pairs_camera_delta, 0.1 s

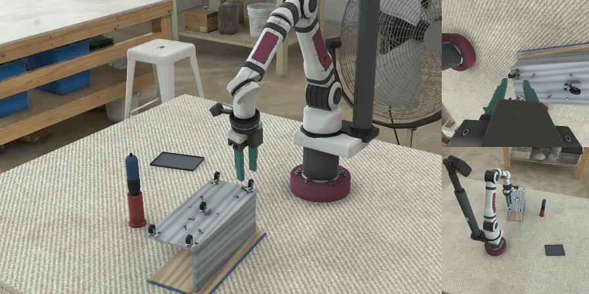R 63 58 1589, 5 77 64, -67 50 -55, 34. Camera 887, -3 -91 -41

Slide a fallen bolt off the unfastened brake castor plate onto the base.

position x=-1 y=+2 z=-3 rotation rx=+6.2 ry=+14.1 rz=+7.2 grip=-3
